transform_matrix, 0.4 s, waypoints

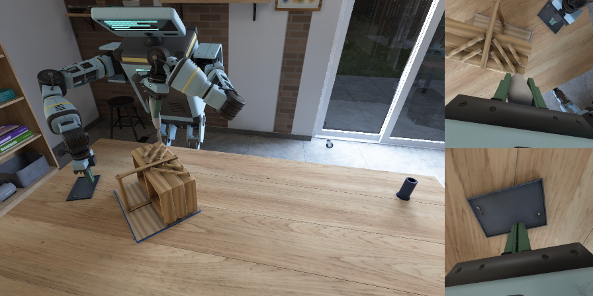R 553 -161 794, 0 0 -100, -93 -36 0, 2. L 430 123 1078, 19 -16 -97, -65 -76 0, 33. Base. Camera 1211 565 1468, -82 -18 -54, -21 98 0
right matrix: 0.360 -0.933 0.003 0.553 -0.933 -0.360 -0.003 -0.161 0.004 -0.002 -1.000 0.794; gripper: 0.002
left matrix: 0.737 -0.649 0.186 0.430 -0.629 -0.760 -0.162 0.123 0.247 0.003 -0.969 1.078; gripper: 0.033
base: 0.000 0.000 0.000

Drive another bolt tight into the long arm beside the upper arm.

right matrix: 0.359 -0.933 0.003 0.554 -0.933 -0.359 -0.003 -0.161 0.004 -0.002 -1.000 0.793; gripper: 0.004
left matrix: 0.738 -0.650 0.181 0.430 -0.630 -0.760 -0.163 0.123 0.243 0.006 -0.970 1.073; gripper: 0.000
